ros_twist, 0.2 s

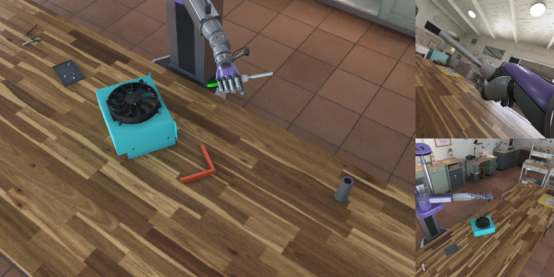R 578 765 274, 39 60 -70, 63 38 68, 0, tips 36 64 103, 19 32 75, 5 29 74, -8 26 69, -19 29 64. Base. Camera 1497 1298 1344, -52 -37 -77, -59 81 0

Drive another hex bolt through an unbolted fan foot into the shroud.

twist: {linear: {x: -0.018, y: 0.003, z: 0.002}, angular: {x: 0.33, y: 0.50, z: -0.34}}
gripper: {position: 0.000}
thumb: {thumb_x: 0.000, thumb_y: 0.000, thumb_z: 0.000}
index: {index_x: 0.000, index_y: 0.000, index_z: 0.000}
middle: {middle_x: 0.000, middle_y: 0.000, middle_z: 0.000}
ring: {ring_x: 0.000, ring_y: 0.000, ring_z: 0.000}
little: {little_x: 0.000, little_y: 0.000, little_z: 0.000}
cmd_vel: {linear: {x: 0.000, y: 0.000}, angular: {z: 0.00}}
